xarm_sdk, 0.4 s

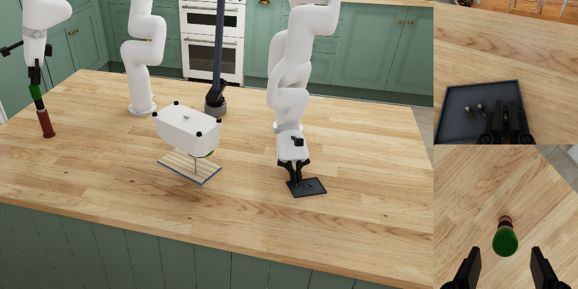R 348 -599 259, 19 -20 -96, -70 -71 0, 58. L 401 386 36, 79 29 -55, 35 -94 0, 8. Camera 1362 370 815, -79 -21 -58, -26 97 0
right.set_servo_cartesian([347.6, -599.3, 259.0, 179.8, -16.0, -44.6])
right.set_gripper_position(557)
left.set_servo_cartesian([400.9, 386.3, 35.8, 179.9, -56.9, 20.3])
left.set_gripper_position(75)

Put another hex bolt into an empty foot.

left.set_servo_cartesian([402.1, 386.0, 61.3, 180.1, -54.2, 34.6])
left.set_gripper_position(0)
